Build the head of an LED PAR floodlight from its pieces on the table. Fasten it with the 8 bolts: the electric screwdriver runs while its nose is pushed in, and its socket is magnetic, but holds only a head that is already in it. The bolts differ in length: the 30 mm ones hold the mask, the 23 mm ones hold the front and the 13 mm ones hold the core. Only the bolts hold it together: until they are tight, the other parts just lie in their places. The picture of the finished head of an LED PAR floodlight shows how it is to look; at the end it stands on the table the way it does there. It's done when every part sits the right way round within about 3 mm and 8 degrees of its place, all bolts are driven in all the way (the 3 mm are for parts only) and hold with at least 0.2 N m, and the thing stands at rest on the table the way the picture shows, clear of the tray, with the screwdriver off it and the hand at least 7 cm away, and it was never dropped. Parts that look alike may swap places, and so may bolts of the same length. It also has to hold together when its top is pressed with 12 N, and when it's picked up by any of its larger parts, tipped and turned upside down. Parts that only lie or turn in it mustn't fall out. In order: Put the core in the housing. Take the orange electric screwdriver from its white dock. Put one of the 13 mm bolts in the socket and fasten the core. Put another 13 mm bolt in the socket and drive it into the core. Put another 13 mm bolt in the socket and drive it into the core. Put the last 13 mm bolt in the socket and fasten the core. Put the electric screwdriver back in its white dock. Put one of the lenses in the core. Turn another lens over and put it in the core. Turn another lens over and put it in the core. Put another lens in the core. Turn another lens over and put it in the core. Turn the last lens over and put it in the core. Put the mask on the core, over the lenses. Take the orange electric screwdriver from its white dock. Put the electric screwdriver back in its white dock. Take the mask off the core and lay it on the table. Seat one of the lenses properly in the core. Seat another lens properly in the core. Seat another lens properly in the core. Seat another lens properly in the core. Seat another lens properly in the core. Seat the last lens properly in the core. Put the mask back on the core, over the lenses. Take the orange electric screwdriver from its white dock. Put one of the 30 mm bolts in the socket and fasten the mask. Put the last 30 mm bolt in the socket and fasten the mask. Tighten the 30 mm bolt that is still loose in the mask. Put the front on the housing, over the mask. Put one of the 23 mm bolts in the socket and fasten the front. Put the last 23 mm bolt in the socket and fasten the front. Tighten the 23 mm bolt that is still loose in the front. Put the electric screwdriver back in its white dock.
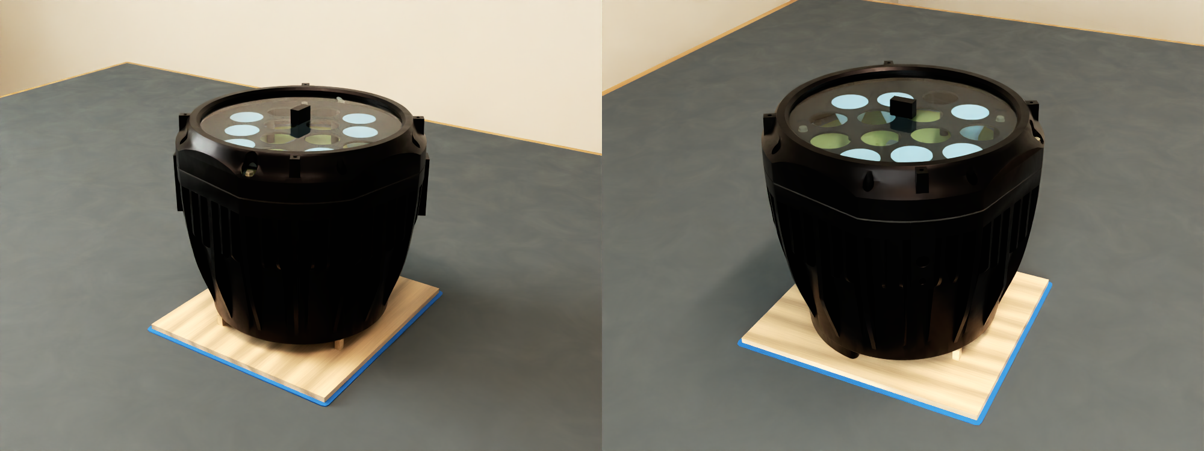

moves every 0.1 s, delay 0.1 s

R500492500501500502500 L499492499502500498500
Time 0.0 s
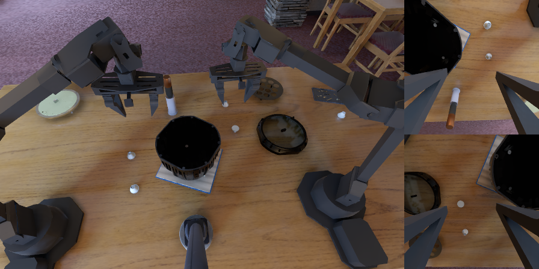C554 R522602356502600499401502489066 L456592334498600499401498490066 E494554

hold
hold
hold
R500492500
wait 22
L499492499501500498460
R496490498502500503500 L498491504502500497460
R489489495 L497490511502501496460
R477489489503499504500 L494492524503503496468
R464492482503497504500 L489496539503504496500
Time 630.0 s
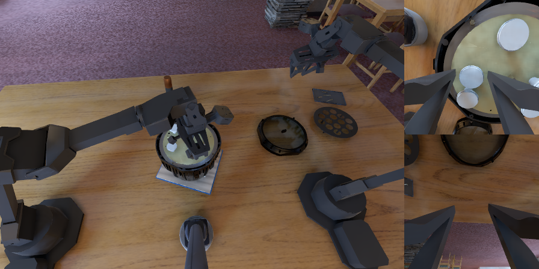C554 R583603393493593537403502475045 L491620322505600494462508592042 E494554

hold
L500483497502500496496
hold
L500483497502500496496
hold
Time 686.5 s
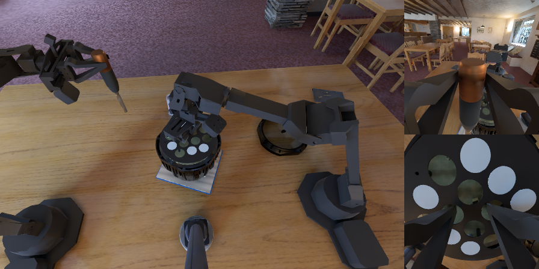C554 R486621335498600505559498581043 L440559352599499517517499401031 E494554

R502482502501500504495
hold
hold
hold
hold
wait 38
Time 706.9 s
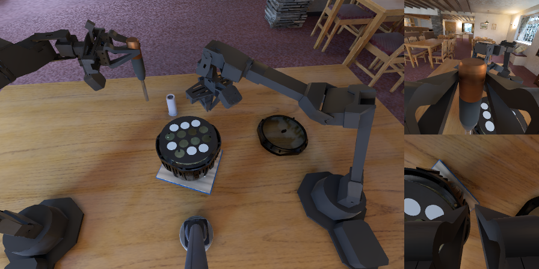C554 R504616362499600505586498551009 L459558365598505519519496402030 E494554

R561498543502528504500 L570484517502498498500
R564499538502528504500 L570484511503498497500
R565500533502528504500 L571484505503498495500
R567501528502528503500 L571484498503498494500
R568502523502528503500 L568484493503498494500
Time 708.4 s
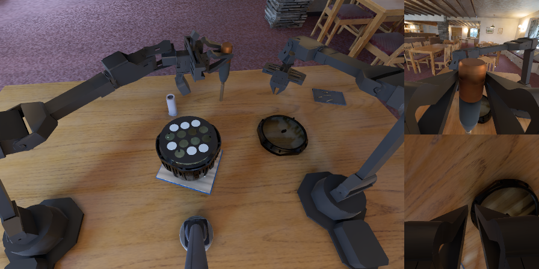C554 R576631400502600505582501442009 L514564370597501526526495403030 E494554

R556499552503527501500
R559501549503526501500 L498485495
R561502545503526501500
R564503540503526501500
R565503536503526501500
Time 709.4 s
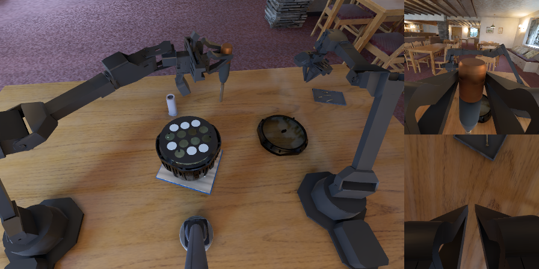C554 R625640430504600503523502403009 L514565370597502526526495404030 E494554

R574506511503524500500
R573508507504523500500
R567511505504520500500
R555516503503516500500
R540521502502512500500
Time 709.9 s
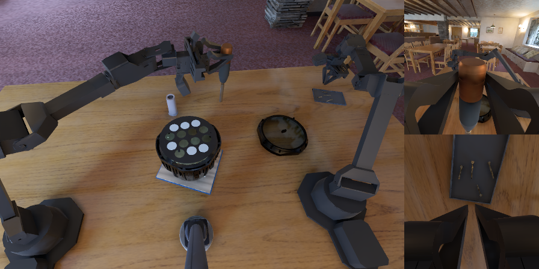C554 R649646433504600502496503400009 L514565370597502526526495404030 E494554

R525523502502508500500
R514520503
R507515503
R504510501502500499500
hold
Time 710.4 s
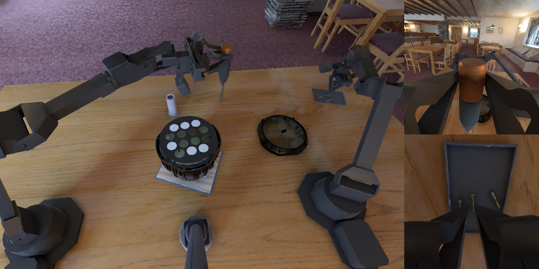C554 R660657433504600502485503401009 L514565370597502526526495404030 E494554

hold
R503495501
hold
R503493501 L498484495
hold
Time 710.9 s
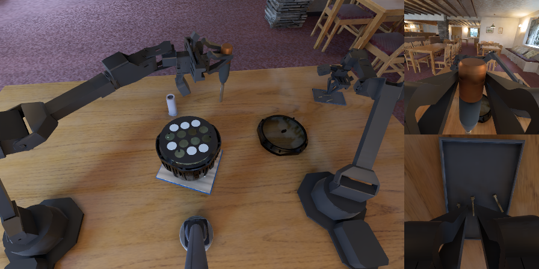C554 R660659432505600502485503401009 L514565370597502526526495404030 E494554

hold
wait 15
R504495500
R506498499
R506500499
R506499500
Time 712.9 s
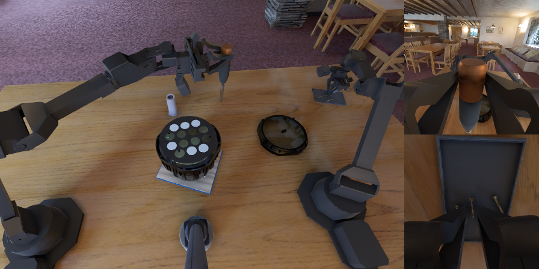C554 R660661432505600502485503401009 L515565370597502526526495404030 E494554

R505499501
R504499502
R503499501
hold
R503495501501500500500
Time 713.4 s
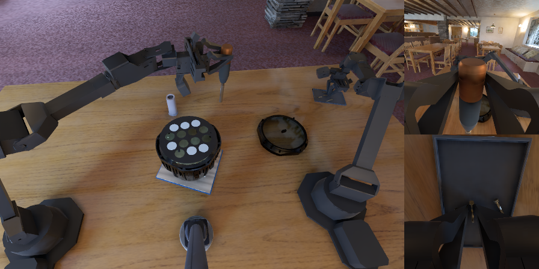C554 R660663432505600503485503401010 L515565370597502526526495404030 E494554

R503493501501500500490
hold
hold
R503493502
hold
hold
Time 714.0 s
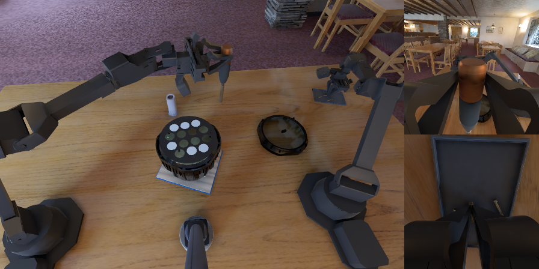C554 R660663432504600502485503401002 L515565370597502526526495403030 E494554

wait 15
R503489503
R504478506504500499500
R502467508505500499500
R496461509506502500500
R485459509506504502500
R470459508505509506500
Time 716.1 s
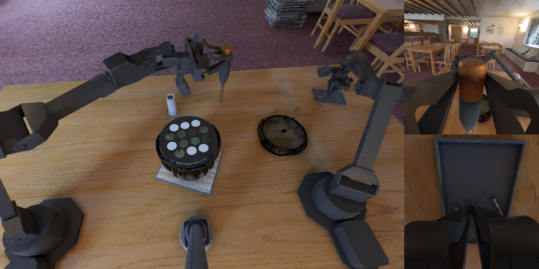C554 R660661432504600502485502401002 L515565370597502526526495403030 E494554

R453459508503512509500
R437461506502515513500
R428464504500517515500
R424465500499518516500
R423467496497519517500
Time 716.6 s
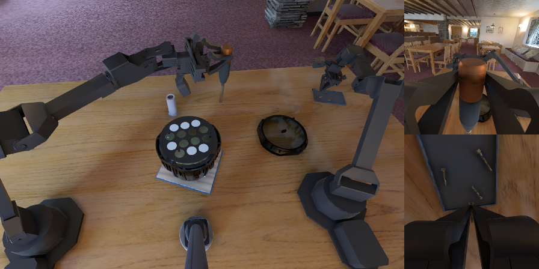C554 R641654432488599499464495407002 L515565370597502526526495403030 E494554

R424467492495519517500
R424467489493519517500
R423469485491519516500
R422472483489519516500
R422476480487519516500
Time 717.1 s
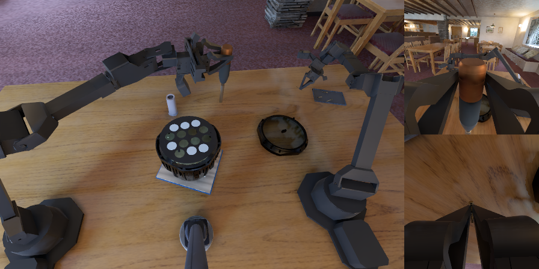C554 R615650428467594493444475421002 L515565370597502526526495403030 E494554

R423478478486518515500
R425479476484519515500
R426478475482519514500
R426478473480519513500
R426477470477519513500
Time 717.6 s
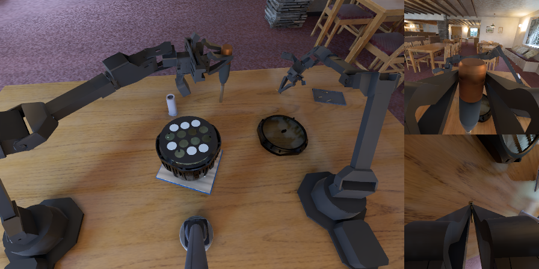C554 R586648419447583482433446449002 L515565370597502526526495403030 E494554

R424475465473520512500
R423473461469521511500
R425470458467520510500
R428468456466519509500
R434467455465518507500
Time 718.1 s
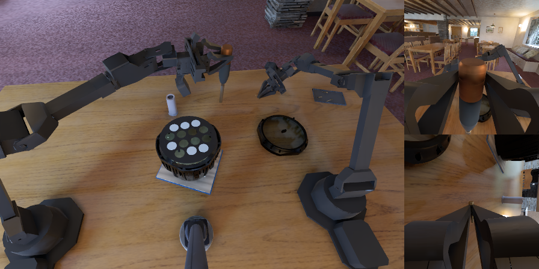C554 R555645403428561467434425504002 L515565370597502526526495403030 E494554

R440467454463517506500
R444468454461516504500
R447468455460515503500
R449468456459513501500
R452467456459512500500
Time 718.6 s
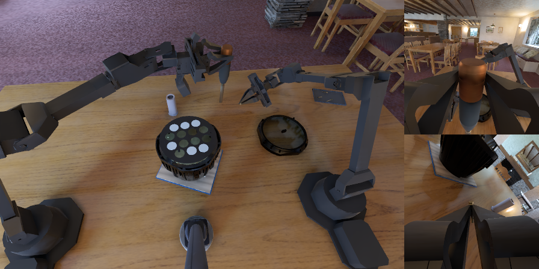C554 R532638385417537458444442559002 L515565370597502526526495403030 E494554

R457468457459511499500
R462469459460510499500
R467471463465508499500
R470471468471507499500
R475471475480505500500
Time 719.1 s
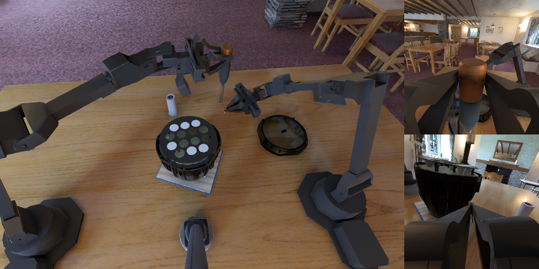C554 R517632369412515455453489588002 L515565370597502526526495403030 E494554

R480470481488503501500
R488470489
R494472494
R497475498
R498478498
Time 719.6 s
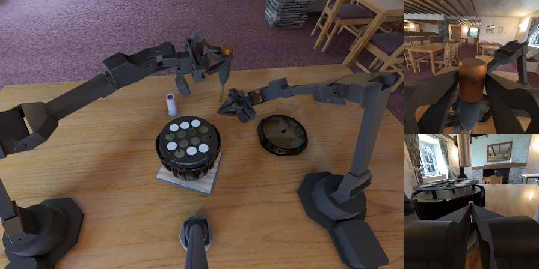C554 R511626363411509456456504590002 L515565370597502526526495403030 E494554

hold
hold
hold
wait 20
R499483499
R501477501
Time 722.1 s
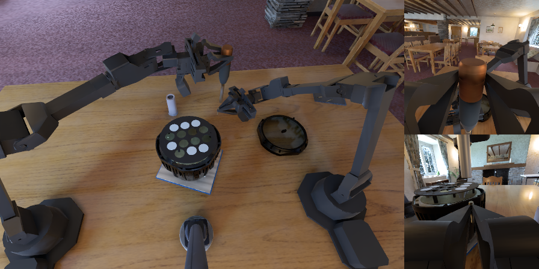C554 R511624363411509456457505590002 L515565370597502526526495403030 E494554

R502470502
R503465502
R503463503
R503467503
R503471503
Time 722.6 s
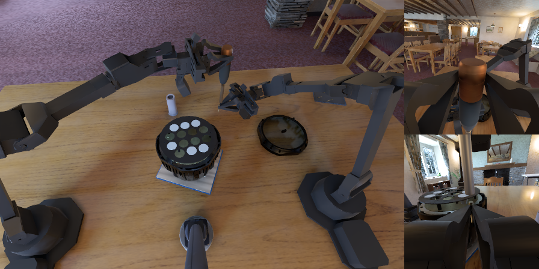C554 R512618363411509456456506590002 L515566370597502526526495403030 E494554

R503475503
R502477503
R502479503
hold
hold
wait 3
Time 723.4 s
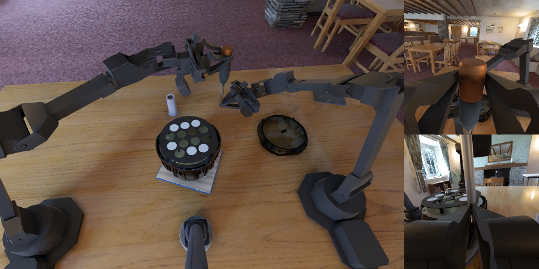C554 R512617363411510455456506590002 L515566370597502526526495403030 E494554

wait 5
R503479504
R504478505 L497482496
R505478505 L498484496
R505477505 L499487497501500498500
L500490497
R502478503 L500492497501500499500
R498477502 L500492497
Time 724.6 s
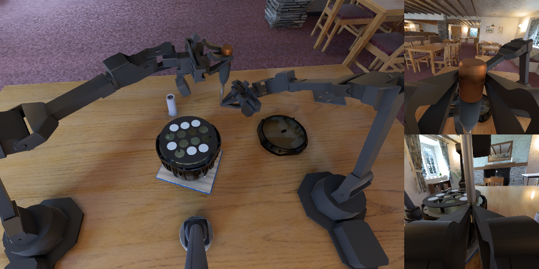C554 R513617363411510455456507590002 L515565370597502526526495404030 E494554

R496477500
R494477500
R493477499 L500492497
R492478498
R492480498
R492483497
R491485497
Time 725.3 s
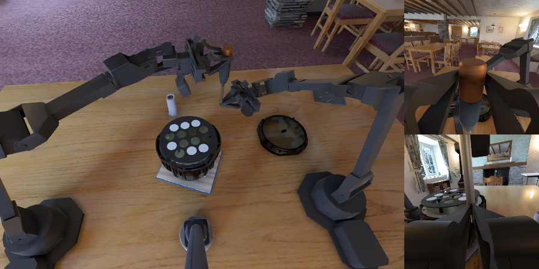C554 R513617364411510456457507590002 L515566370597502526526495404030 E494554

R491485496
R493486496
R496488496
R499488497
R501487497
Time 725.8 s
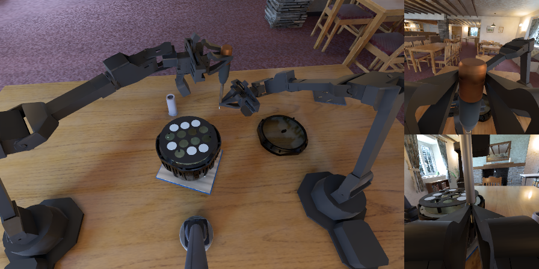C554 R512617364410510457457505590002 L515566370597502526526495404030 E494554

R502486498
hold
R501486499
hold
hold
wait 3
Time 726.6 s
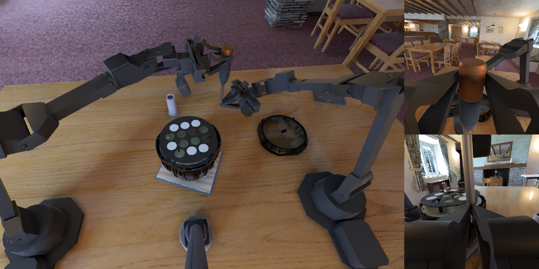C554 R513617363411510456456504590002 L515566370597502526526495404030 E494554

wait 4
R500485500501500503509
R500481500
R500476501
R500474501
R500473502
R500472502
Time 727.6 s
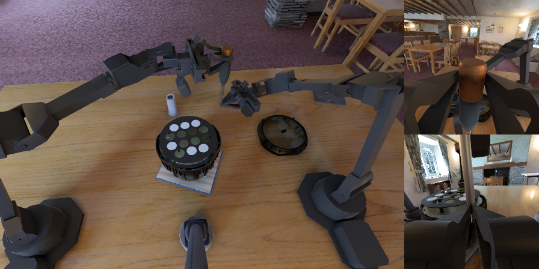C554 R513617363411510456456508590003 L515566370597502526526495404030 E494554

hold
hold
hold
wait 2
R500471502505501506500 L500495498501500499500
R500468502 L501501499500500501500
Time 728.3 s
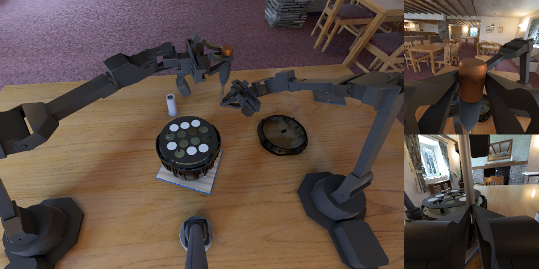C554 R513617363411510456456508590003 L515566370597502526526495404030 E494554

R500465502506501507500 L502508500499501502500
R500463502506501508500 L503515502499501503500
R500459502506501509500 L503520504499501504500
R500455502506501510500 L504525505498500505500
R500454502 L503525505498500505500
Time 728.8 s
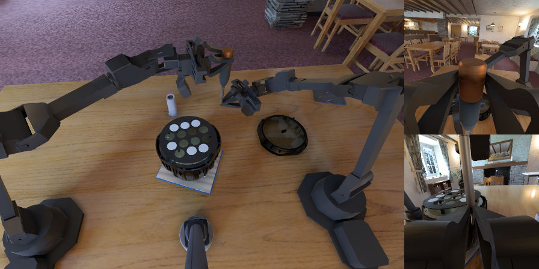C554 R513616363411511455456508590003 L515567370597503525525494403031 E494554

R499453502 L503526505
R499453502506501511509
hold
hold
hold
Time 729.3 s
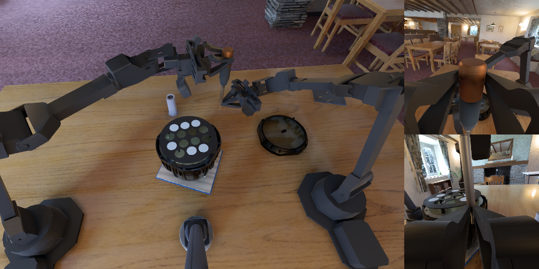C554 R513616363411511455456508589003 L515567370597504525526494404031 E494554

hold
hold
R498456502506501510500 L502520503499500504500
R498461501505501509500 L500508502501500502500
R498467502505501508500 L498496500502500500500
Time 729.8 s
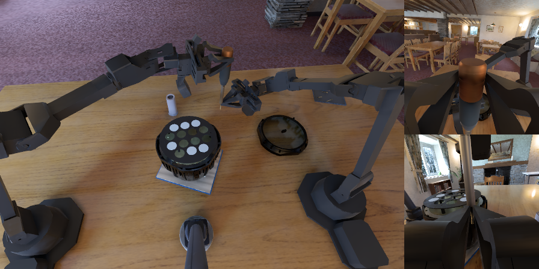C554 R513616363411511455456508589003 L515567370597503525526493404031 E494554

R498473501504501506500 L495485498503500498500
R500491501502500502500 L496482497502500497500
L497484497
hold
hold
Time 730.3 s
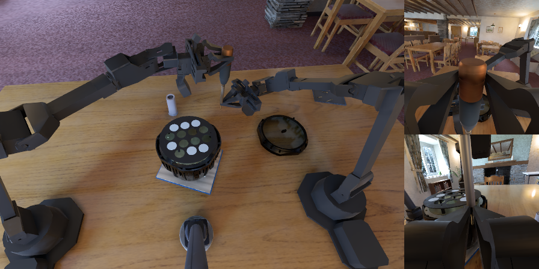C554 R513616363411511455456508589003 L515566370597502525526494404031 E494554

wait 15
R500490501502500502515
R500490501502500502506
L497484497
L497480497
R500491501 L497478497502500497500
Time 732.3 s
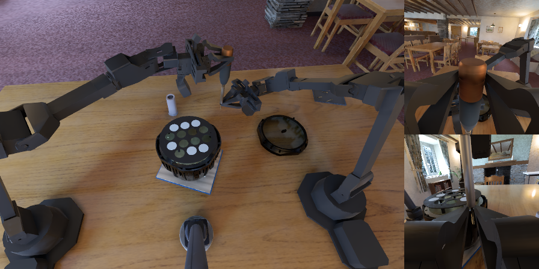C554 R513616363411511455456508589007 L515566370597503525526494404031 E494554

R500494502501501503500 L497477498
R501497503
R502500503 L497476498
R505502504
R509501506
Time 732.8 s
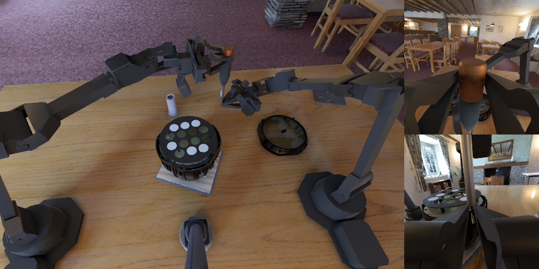C554 R513617363411511455456506589007 L515566370597503525525494403031 E494554

R513496508501501501500
R517489511502500501500
R520484512503500502500
R521482513
R520481514 L495474493502501496500
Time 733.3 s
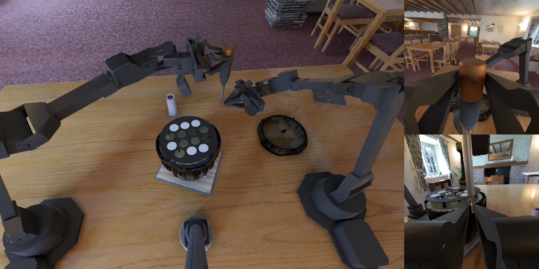C554 R518618365411511455456507589007 L515566370597503525525494403031 E494554

R517482512 L492467484503502496500
R512483508 L488461473503505495500
R507484505 L482455459504508495500
L476449445504511494500
L472447435504514494500
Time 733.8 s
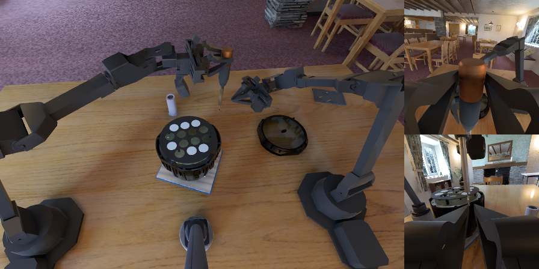C554 R524617369411510455456507589007 L514565367598504522522494403031 E494554

L472452433504515494500
L475460440504513495500
L479470452503510495500
L484481465
L489487475502504495500
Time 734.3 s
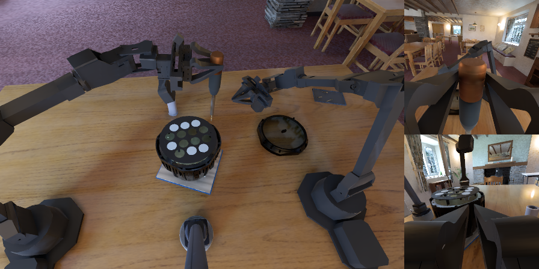C554 R524617369411510455456507589007 L506558346600503504504495400031 E494554

L492488482502503495500
L494485486
L494481489502501495500
L494478491
hold
